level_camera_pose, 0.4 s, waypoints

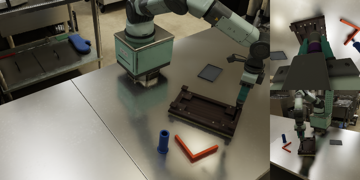R 432 666 751, 0 100 2, -53 2 -85, 33. Camera 882, 0 65 76, 100 0 0
R608666438500600502447502415033

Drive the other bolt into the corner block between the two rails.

R608670438500600502447502415023
